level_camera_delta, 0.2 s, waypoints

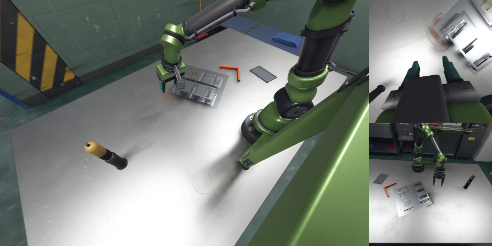R -65 375 423, -16 96 25, 84 0 55, 60. Camera 531, 0 85 52, 100 0 0

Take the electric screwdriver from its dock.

R474486452501477501500
